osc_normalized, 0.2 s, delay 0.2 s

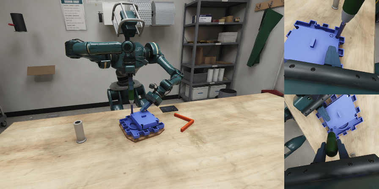R 471 -164 231, 0 0 -100, 95 -32 0, 30. L 484 -104 79, 1 -80 -60, -100 -1 -1, 0. Base. Camera 1174 -435 466, -84 41 -35, 44 90 -2

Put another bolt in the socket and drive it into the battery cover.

[0.000, -0.001, -0.003, 0.000, 0.000, 0.000, 1.00, 0.000, 0.000, -0.006, 0.000, 0.000, 0.000, 1.00, 0.000, 0.000, 0.000]
